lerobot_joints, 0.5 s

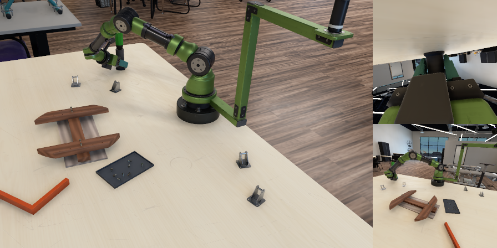R joints 45 64 -20 72 -68 73 -77, 127 -538 27, -74 -44 -51, 51 -86 -1, 44. Camera 602 977 674, -42 -74 -54, -88 47 3
{"j1.pos": 44.9, "j2.pos": 64.3, "j3.pos": -20.4, "j4.pos": 71.9, "j5.pos": -68.0, "j6.pos": 72.9, "j7.pos": -76.6, "grip.pos": 46}

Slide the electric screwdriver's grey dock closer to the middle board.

{"j1.pos": 42.9, "j2.pos": 59.7, "j3.pos": -21.6, "j4.pos": 80.4, "j5.pos": -69.1, "j6.pos": 70.7, "j7.pos": -71.9, "grip.pos": 36}
